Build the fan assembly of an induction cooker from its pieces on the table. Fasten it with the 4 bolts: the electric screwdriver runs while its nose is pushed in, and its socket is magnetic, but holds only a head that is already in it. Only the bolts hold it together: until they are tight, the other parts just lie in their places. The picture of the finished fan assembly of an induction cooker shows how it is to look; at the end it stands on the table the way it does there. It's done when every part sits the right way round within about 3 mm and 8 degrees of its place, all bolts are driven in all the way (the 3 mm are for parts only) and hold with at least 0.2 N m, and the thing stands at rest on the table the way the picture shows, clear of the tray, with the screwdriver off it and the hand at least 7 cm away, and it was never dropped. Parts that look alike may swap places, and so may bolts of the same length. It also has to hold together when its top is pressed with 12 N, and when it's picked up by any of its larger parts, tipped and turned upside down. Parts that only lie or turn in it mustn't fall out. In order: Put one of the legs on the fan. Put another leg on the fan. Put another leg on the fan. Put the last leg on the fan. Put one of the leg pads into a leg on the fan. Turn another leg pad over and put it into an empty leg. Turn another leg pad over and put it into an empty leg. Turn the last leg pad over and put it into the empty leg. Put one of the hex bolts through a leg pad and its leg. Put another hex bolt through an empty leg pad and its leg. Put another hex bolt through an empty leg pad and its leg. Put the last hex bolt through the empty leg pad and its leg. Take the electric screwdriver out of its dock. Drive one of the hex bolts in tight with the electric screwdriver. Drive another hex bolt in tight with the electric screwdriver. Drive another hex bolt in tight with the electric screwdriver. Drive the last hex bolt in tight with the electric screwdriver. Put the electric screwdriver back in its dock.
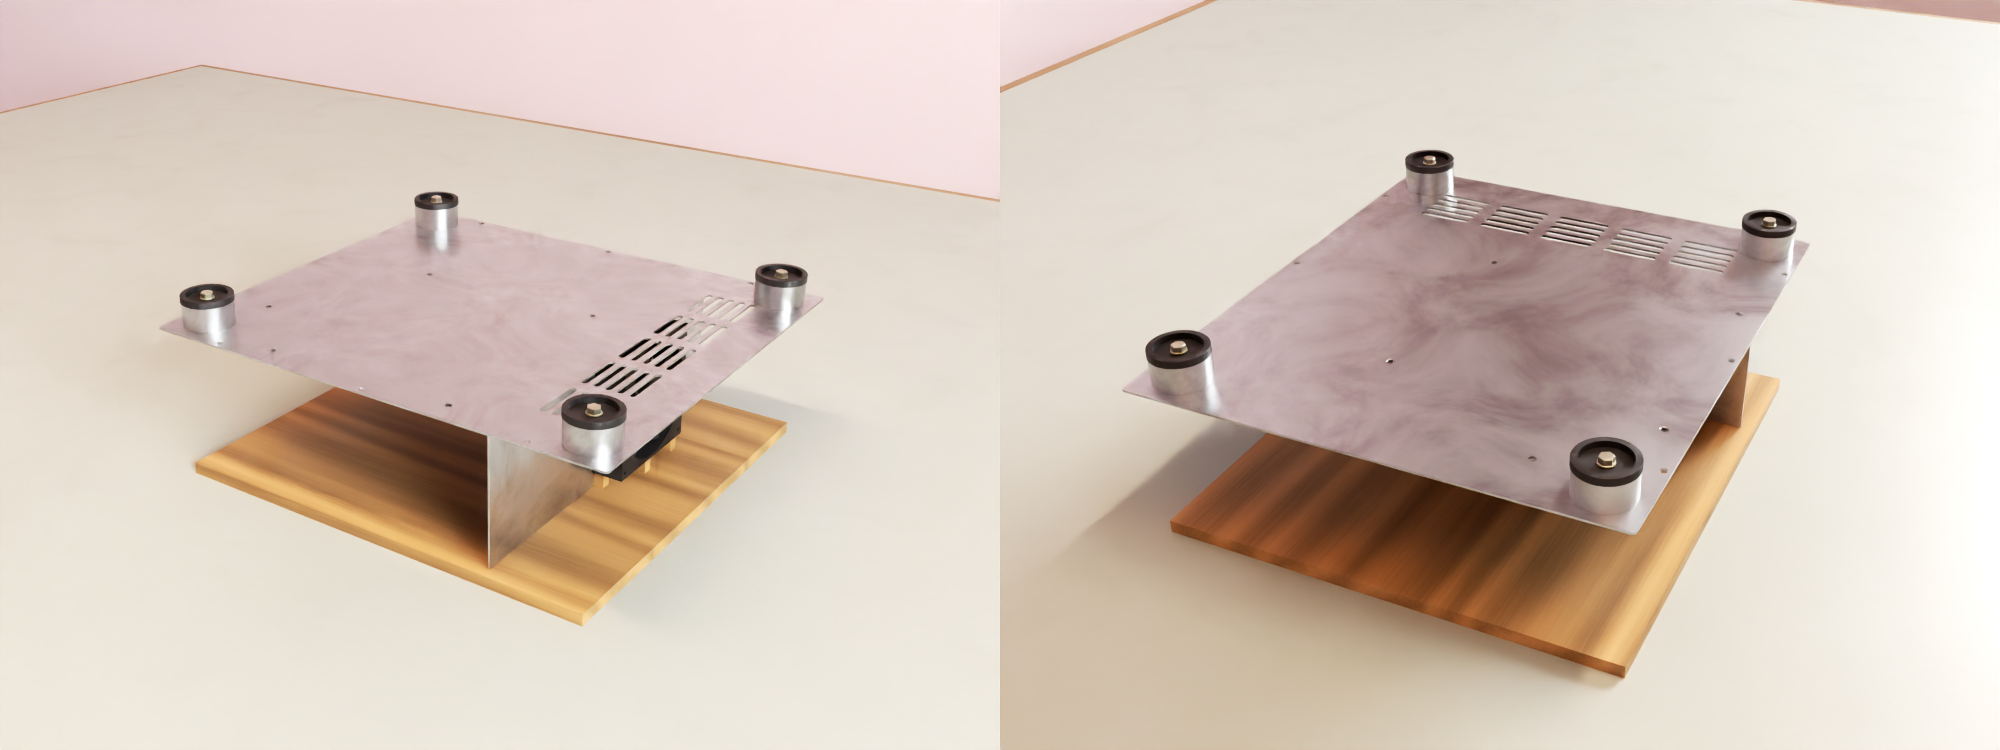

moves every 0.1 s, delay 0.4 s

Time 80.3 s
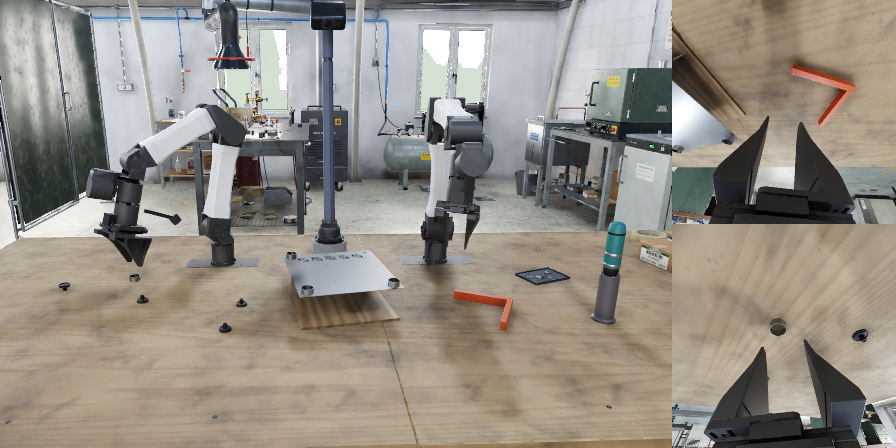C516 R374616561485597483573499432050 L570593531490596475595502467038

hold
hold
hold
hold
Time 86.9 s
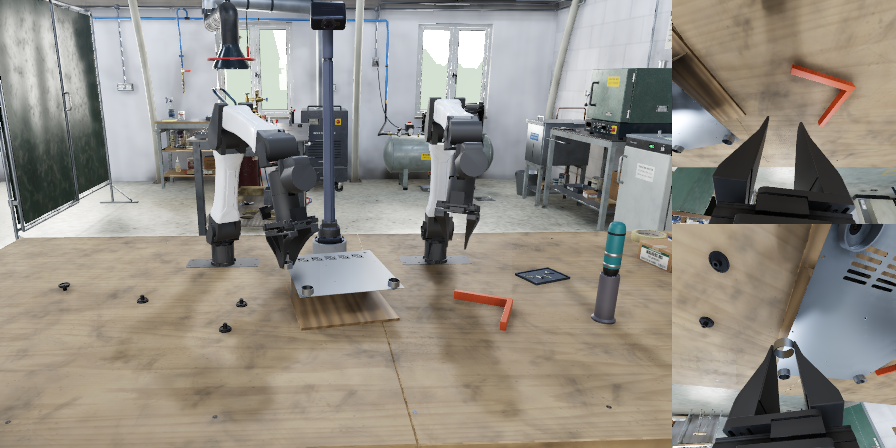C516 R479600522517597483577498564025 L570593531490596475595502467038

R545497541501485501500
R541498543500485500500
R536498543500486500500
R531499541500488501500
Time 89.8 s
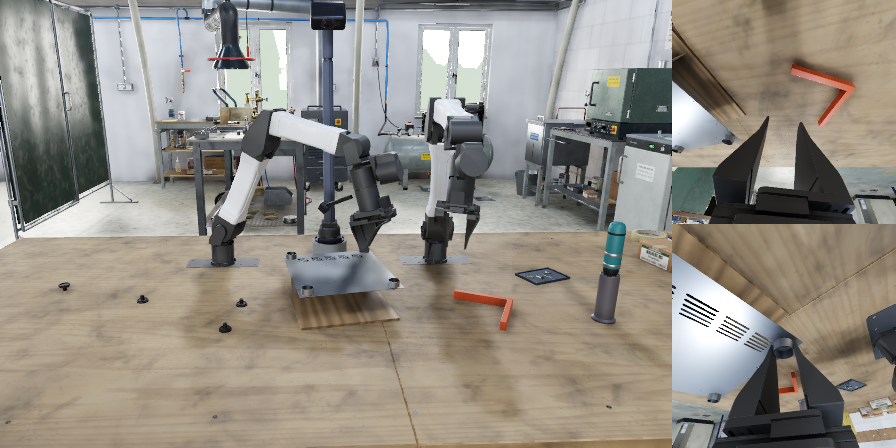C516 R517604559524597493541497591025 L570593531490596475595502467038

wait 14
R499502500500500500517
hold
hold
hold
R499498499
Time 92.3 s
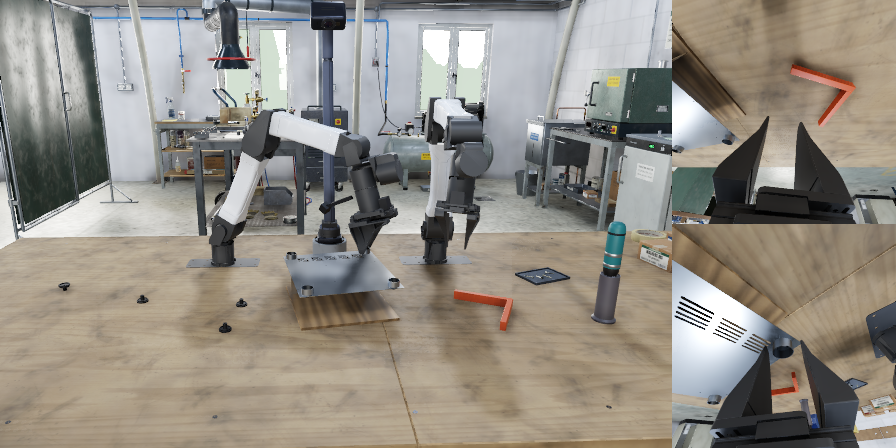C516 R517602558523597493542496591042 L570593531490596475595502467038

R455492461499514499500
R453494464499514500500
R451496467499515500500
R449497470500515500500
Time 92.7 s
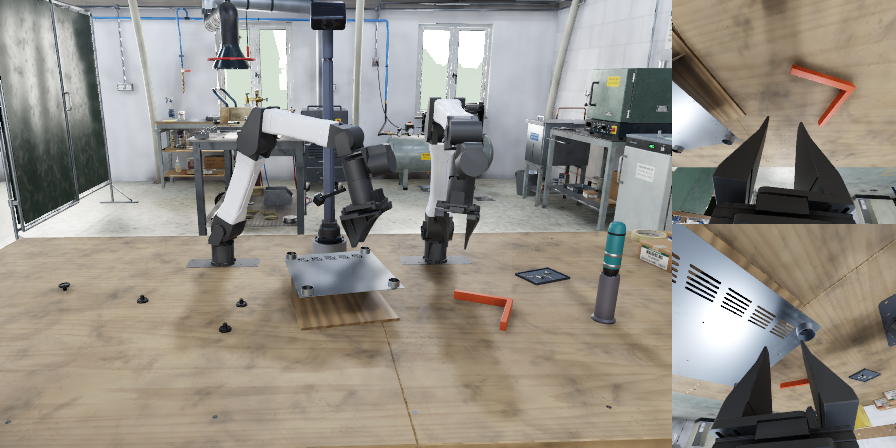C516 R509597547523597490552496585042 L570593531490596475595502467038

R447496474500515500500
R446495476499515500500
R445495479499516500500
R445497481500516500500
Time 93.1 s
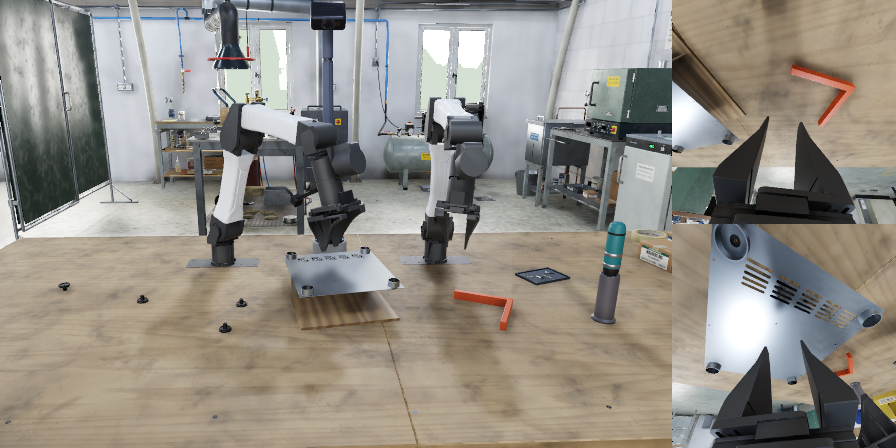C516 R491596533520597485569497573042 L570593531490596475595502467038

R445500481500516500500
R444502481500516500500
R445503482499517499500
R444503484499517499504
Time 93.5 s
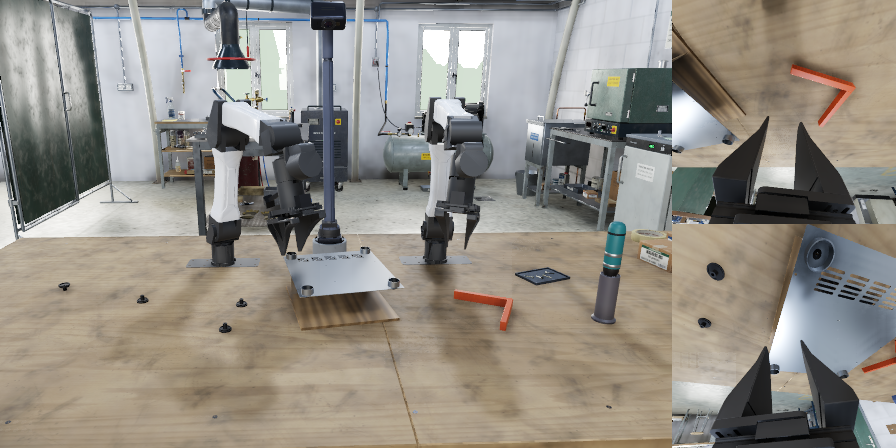C516 R470595524515597481583498556042 L570593531490596475595502467038

R443502487499517500500
R443502491500516500500
R442501495500517500500
R441502499499517500500
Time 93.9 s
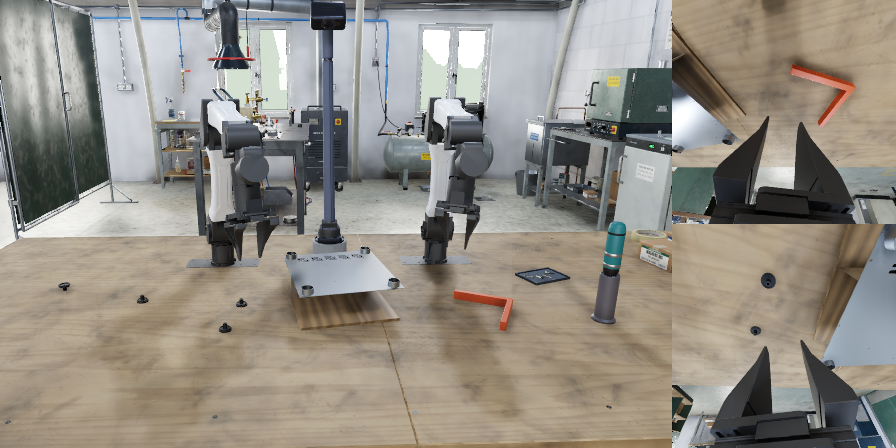C516 R448596516510597478594498535042 L570593531490596475595502467038

R441503503499517500500
R441504508499517500500
R443503511499517499500
R443503513500517499500
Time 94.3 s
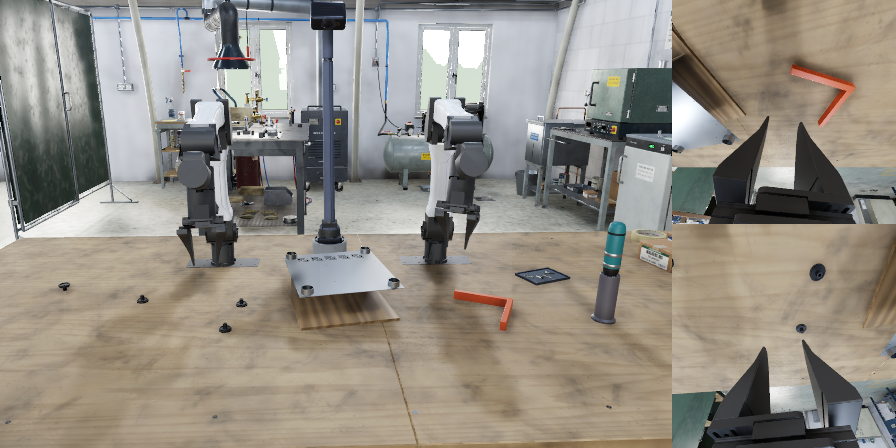C516 R426598512504597476599499512046 L570593531490596475595502467038

R443505512500516500500
R443508510500516500500
R442511509500516500500
R442512510500516500500
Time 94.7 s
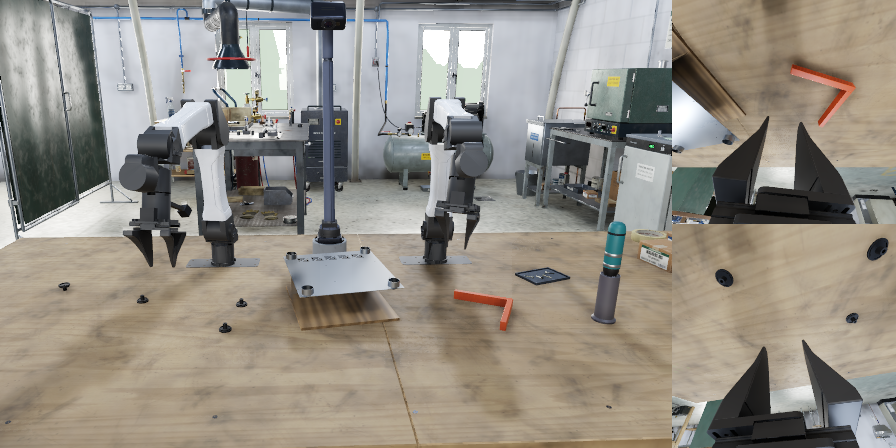C516 R403599515498597476599499487046 L570593531490596475595502467038

R442511514499515500500
R444510517499515500500
R445510521499515500500
R446511523500515500500
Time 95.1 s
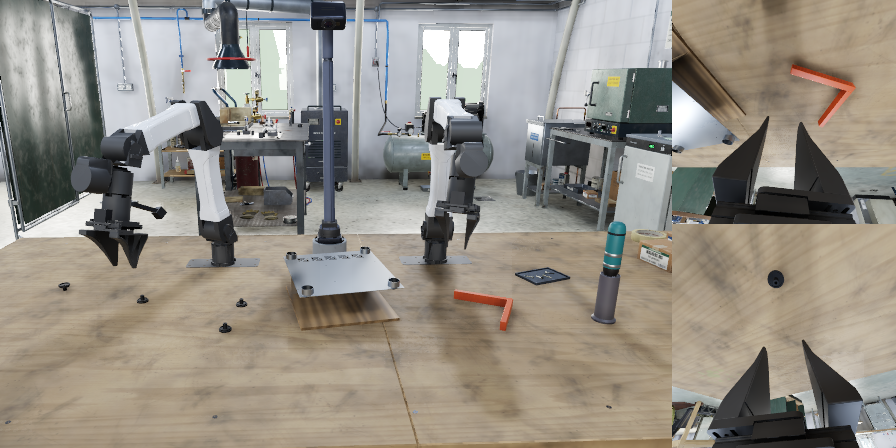C516 R381602520492597478594500465046 L570593531490596475595502467038

R447512527500514500500
R451512529500513500500
R457512529499512500500
R465512526499511500500
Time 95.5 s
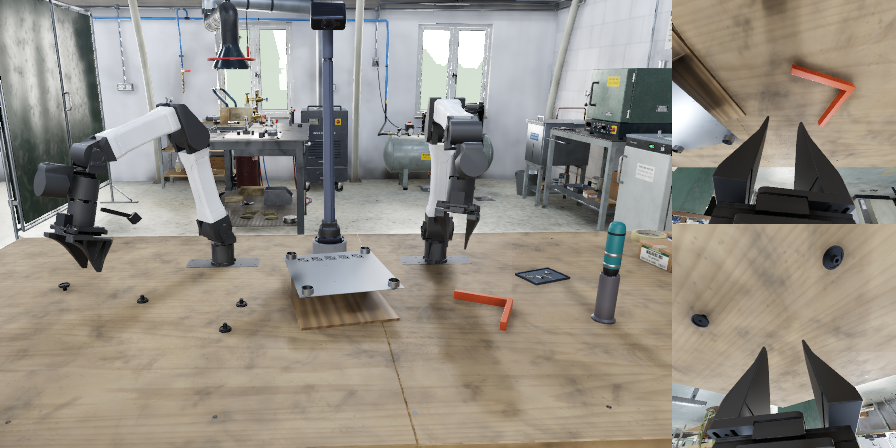C516 R360606528487597480584500446046 L570593531490596475595502467038

R476515521500508499500
R485518516501505499500
R492518509500502499500
R497517504
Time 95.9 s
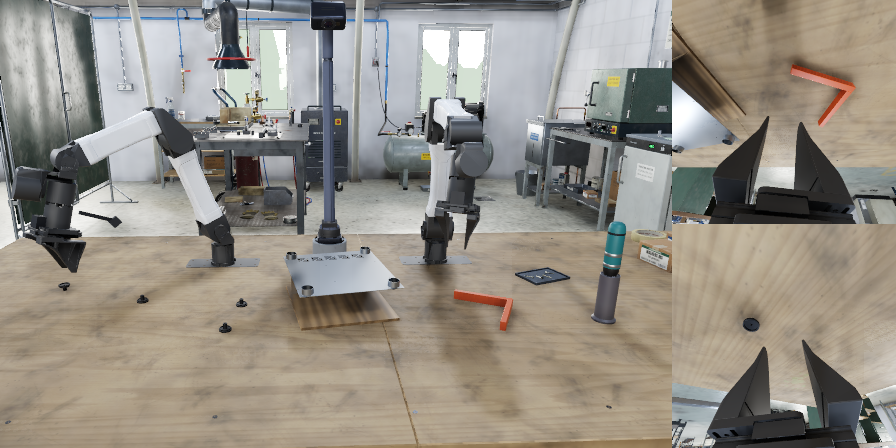C516 R343611539484597482573500432046 L570593531490596475595502467038

R500513502
hold
hold
hold
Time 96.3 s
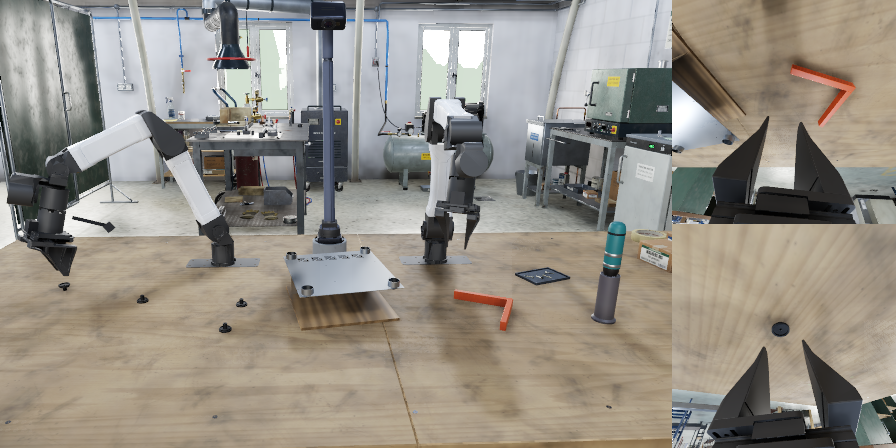C516 R337616545483597483568500427046 L570593531490596475595502467038

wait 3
R502507501501499499497
R501511502501498499500
R501514503501497499497
R501515501501497499500
R501514501501498499497
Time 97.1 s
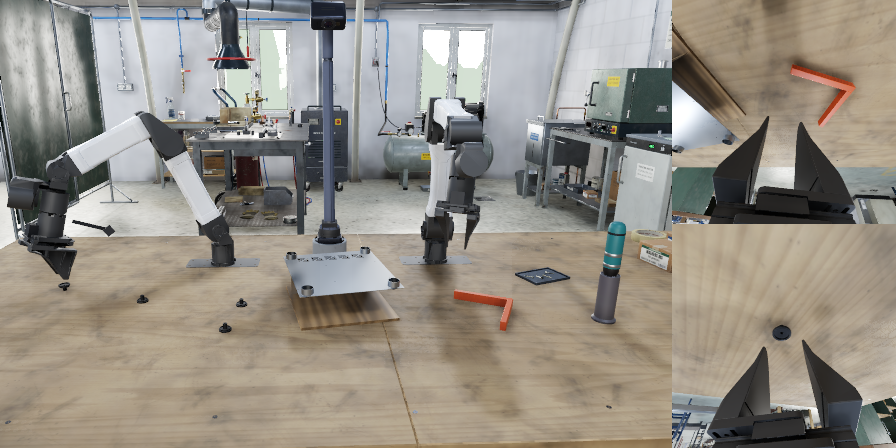C516 R337617545483597483568500427045 L570593531490596475595502467038

R500514501
R501512502501499499497
R501510501
R501508501
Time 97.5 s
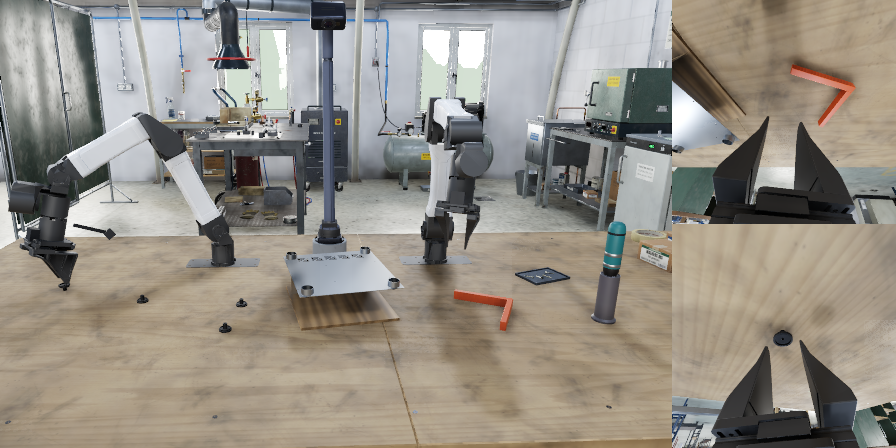C516 R337620545483597484570500429037 L570593531490596475595502467038

hold
hold
hold
hold
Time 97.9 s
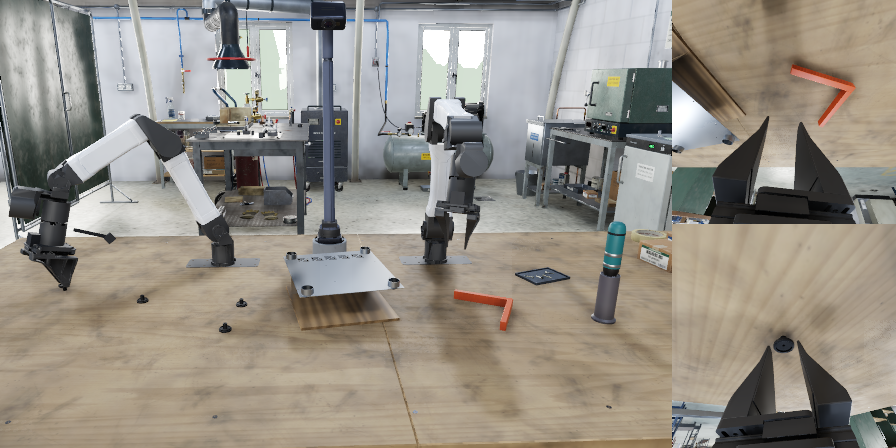C516 R337623545483597484571500429034 L570593531490596475595502467038

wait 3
R501506501501499499497
hold
R501505501
R501504501501500499497
hold
R501504501501500499497
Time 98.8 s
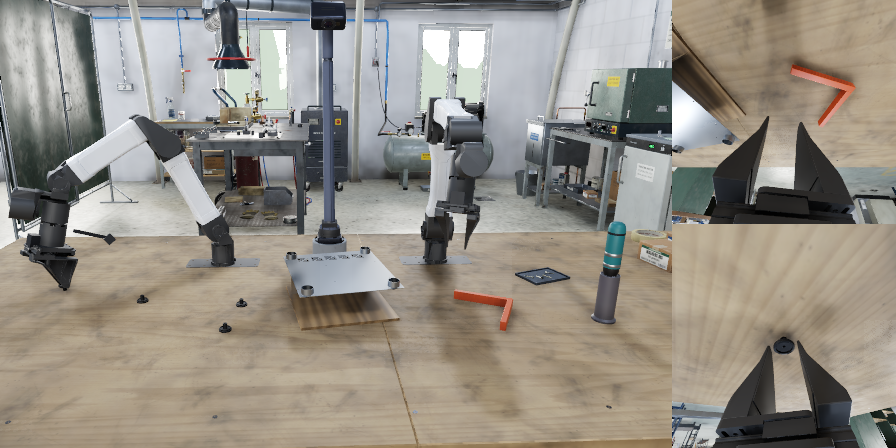C516 R337623545483597484571500430031 L570593531490596475595502467038

R501504501
R501504501501500499497
hold
R501504501501500499497
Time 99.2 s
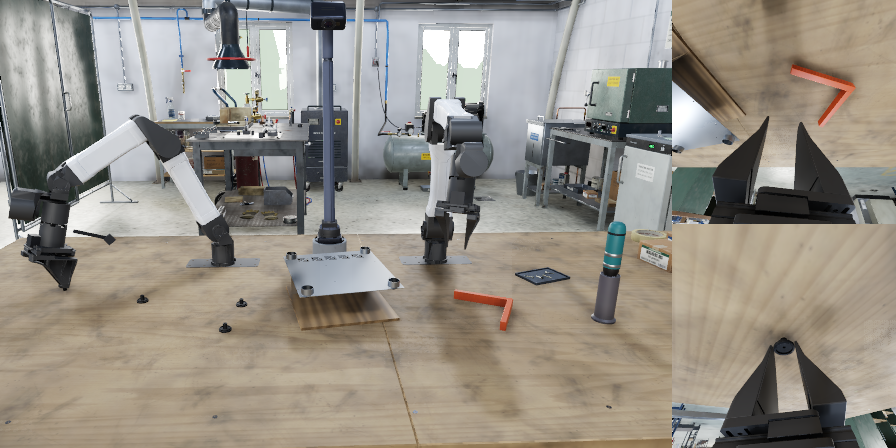C516 R337623545484597484571500429026 L570593531490596475595502467038

R501504501501500499497
R501504502501500499497
R501504501501500499497
R501504501501499499497
R501504501501500499497
R501504500501500499497
R501504502501500499497
R501504501501500499497
R501504501501500499497
R501504501501500499497
R501504500501499499497
hold
R501504501501500499497
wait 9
R501502501
R501492499500500500500
R502479496499500501500
R511472492499498502500
R523470485500495502500
R536471479500491501500
R545475478500490501500
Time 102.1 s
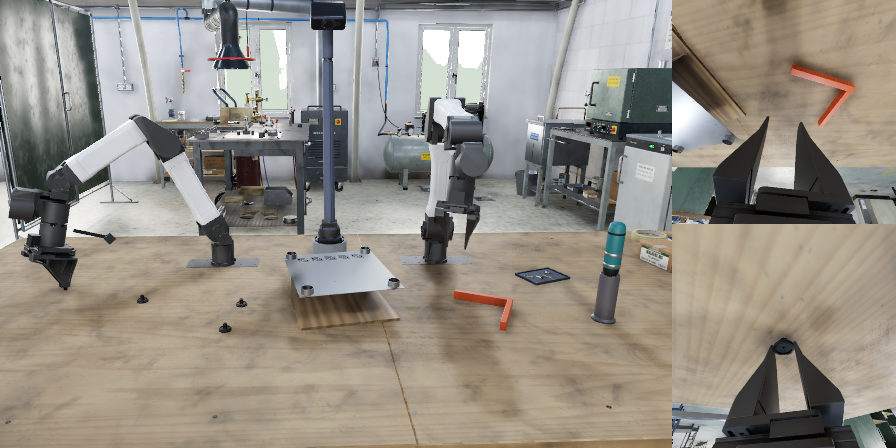C516 R338621545485598484571500430026 L570593531490596475595502467038

R552479481500489500500
R556483485500488499500
R557484489501488499500
R558484492501488500500
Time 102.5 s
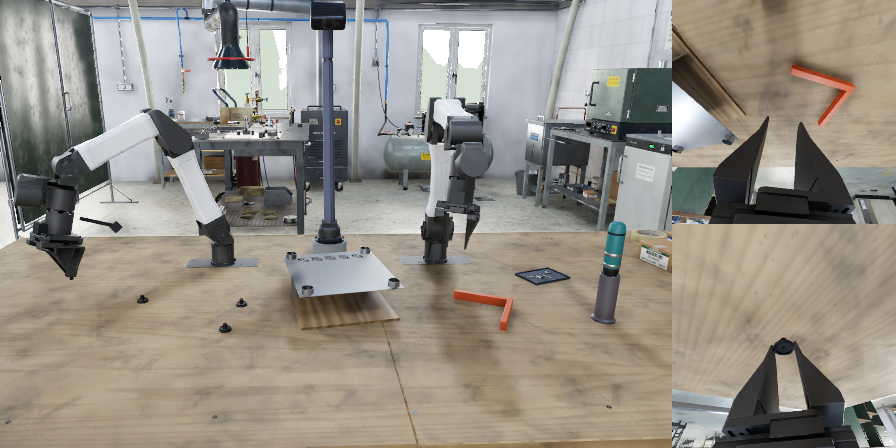C516 R350612537485597482578501438026 L570593531490596475595502467038

R558484495501488500500
R559485499501487500500
R558486500501486500500
R557487499501485500500
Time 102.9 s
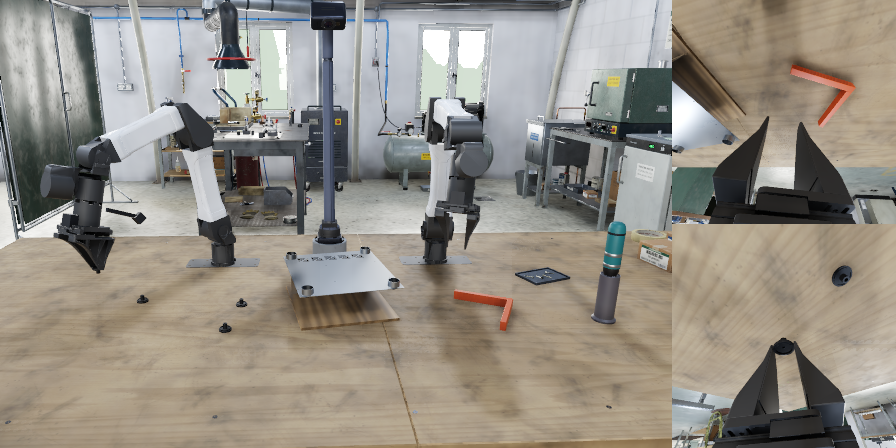C516 R371606531489597480588500452026 L570593531490596475595502467038

R558489499501484500500
R558490501501484500500
R559490505501483500500
R558489509501483501500
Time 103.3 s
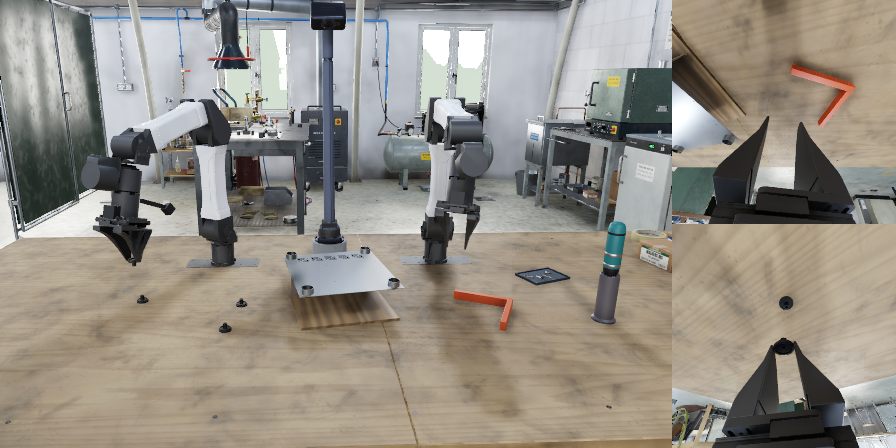C516 R393600529493597478595500470026 L570593531490596475595502467038

R556490515501482501500
R555491519501482501500
R554491520500482500500
R553491519499482500500
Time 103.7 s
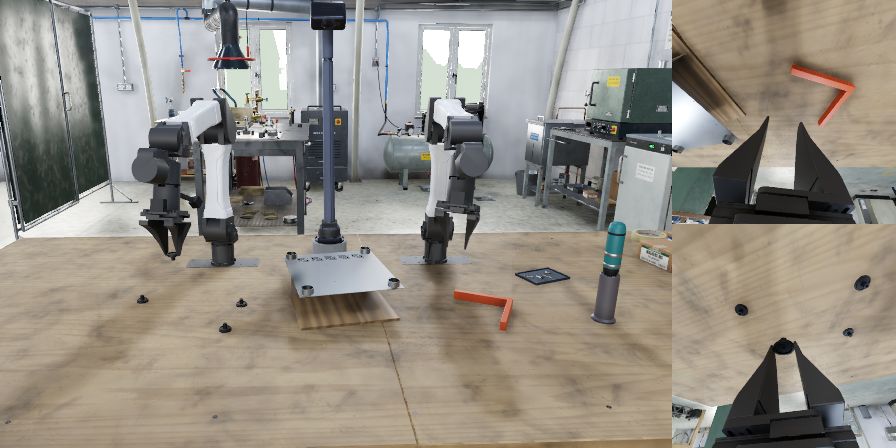C516 R413597528498597477600500491026 L570593531490596475595502467038

R554495517500482501500
R556500514500481501500
R555502514500482501500
R554503516500482500500
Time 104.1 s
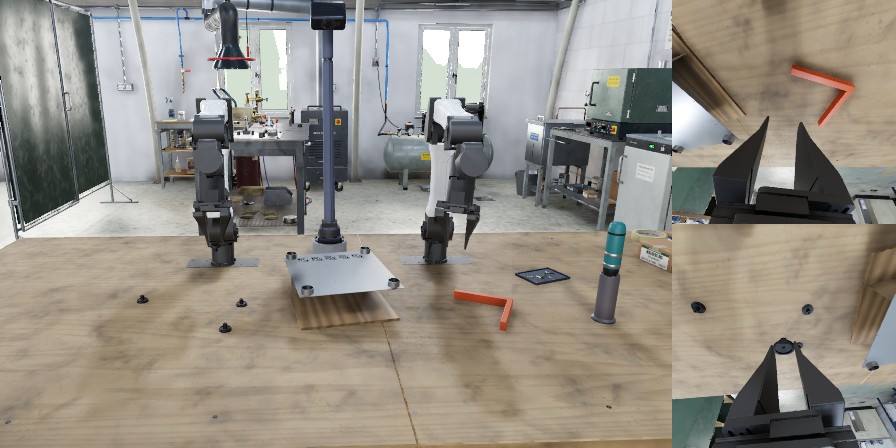C516 R437593534505597477598500520026 L570593531490596475595502467038

R549503518499484500500
R543504518499486500500
R531508516500490501500
R521514513500493501500
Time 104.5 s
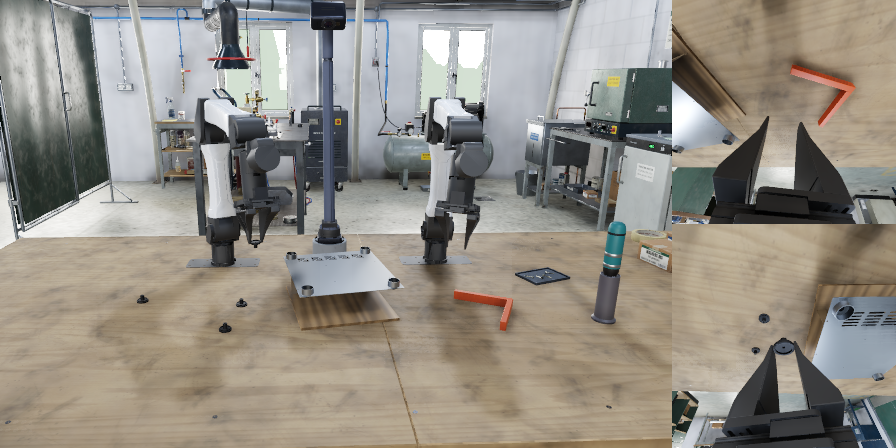C516 R458594541510598480590500545026 L570593531490596475595502467038

R512516507500496500500
R504517504
R501513502
hold
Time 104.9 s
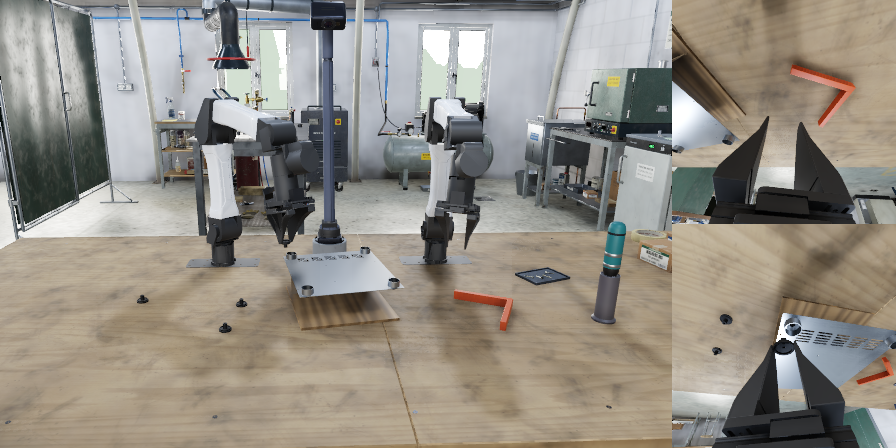C516 R471597547512598482581500558026 L570593531490596475595502467038

hold
hold
hold
hold
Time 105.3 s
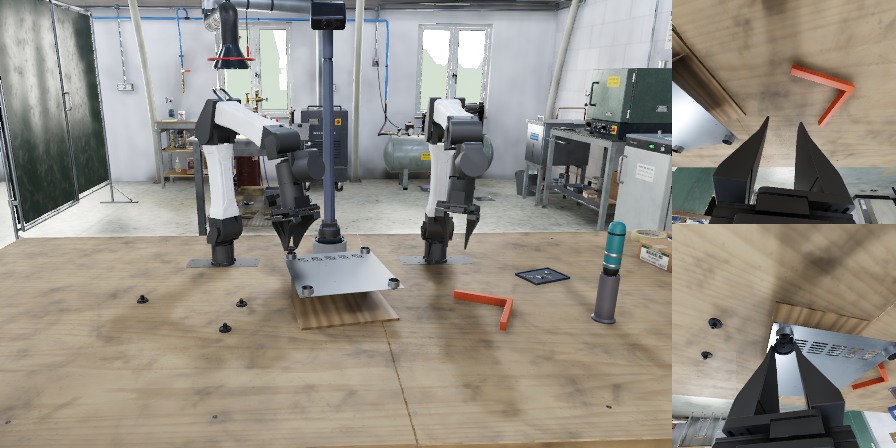C516 R472601548513598482580500560026 L570593531490596475595502467038

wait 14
R500503501500502500500
R500503502501504500500
R501504502501504499500
R501504502500503499500
R500504501500502500500
R500503500
R500503500
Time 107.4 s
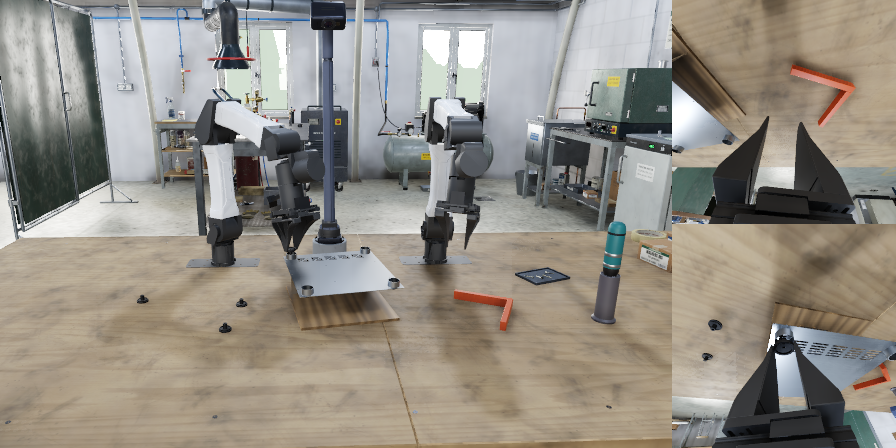C516 R473601549513598482582500557026 L570593531490596475595502467038

R500504500
R500504501
R499504501
R499505500
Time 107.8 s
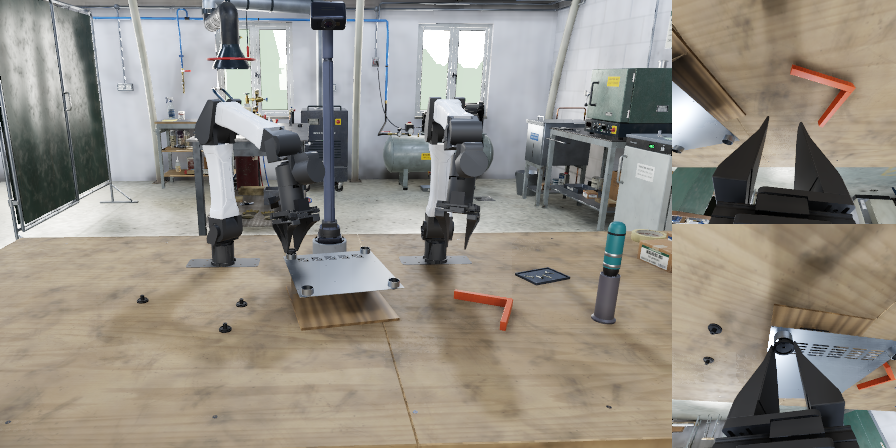C516 R473602549513598482583499556026 L570593531490596475595502467038

R500506500
R500506503501504500500
R499506504502507501500
R498504503502503501500
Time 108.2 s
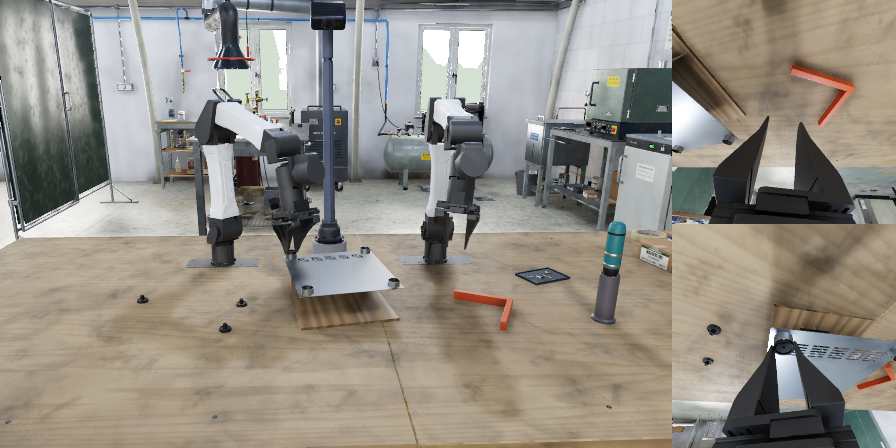C516 R473603549513597482583499556026 L570593531490596475595502467038

R497502502501496502500
R498502500500491502500
R499503497499491502500
R500504499500497501500
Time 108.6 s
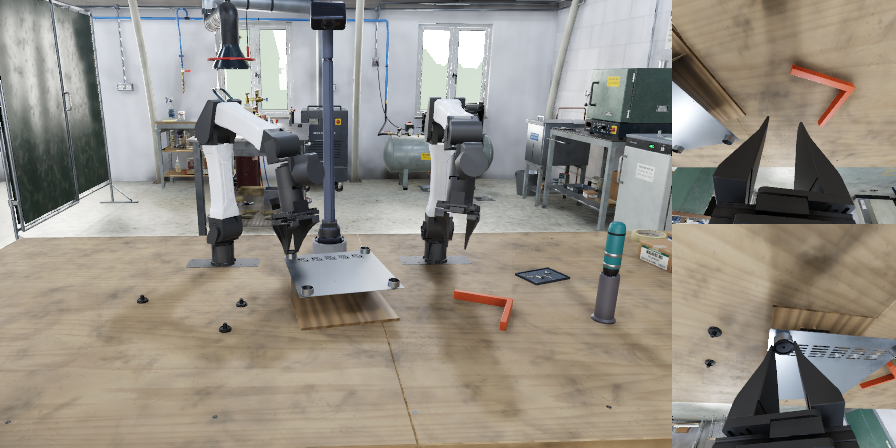C516 R473603549513598482586499551026 L570593531490596475595502467038

R502504501501504499500
R501503502501505499500
R499503503
R498503504501500501500
